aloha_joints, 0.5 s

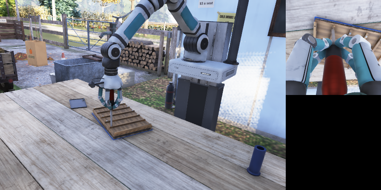R joints 12 41 94 0 45 140, 619 -117 909, -1 0 -100, -88 -48 1, 20, tips 0 -19 145, 17 -5 145, 10 14 145, -11 14 145, -17 -6 146. Torso joints 716. Base. Camera 1223 552 1293, -73 -59 -34, -64 77 5
[0.207, 0.719, 1.648, -0.004, 0.783, 2.439, 0.12, 0.000, -0.019, 0.145, 0.017, -0.005, 0.145, 0.010, 0.014, 0.145, -0.011, 0.014, 0.145, -0.017, -0.006, 0.146, 0.716, 0.000, 0.000, 0.000]

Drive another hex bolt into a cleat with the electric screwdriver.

[0.207, 0.701, 1.658, -0.006, 0.787, 2.442, 0.03, 0.002, 0.002, 0.132, -0.011, 0.004, 0.124, -0.003, -0.005, 0.131, 0.006, -0.012, 0.123, 0.012, -0.001, 0.126, 0.715, 0.000, 0.000, 0.000]
